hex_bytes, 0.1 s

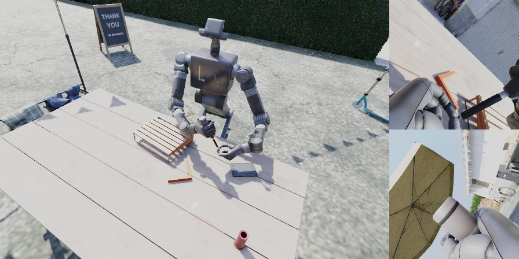R 151 637 820, 85 -52 6, -1 -14 -99, 0, tips 36 65 102, 20 35 72, 5 34 72, -9 29 68, -21 28 67. L 175 829 820, -87 13 48, 45 -22 87, 0, tips 18 -41 106, 19 -53 107, 6 -45 63, -10 -43 56, -22 -42 51. Base. Camera 948, 3 65 76, 100 -5 0

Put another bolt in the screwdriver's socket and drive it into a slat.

800800800800800800FFF8008008008008008008008008008008008008008008007FF7FF807800800800FFF800800800800800800800800800800800800800800800800800800
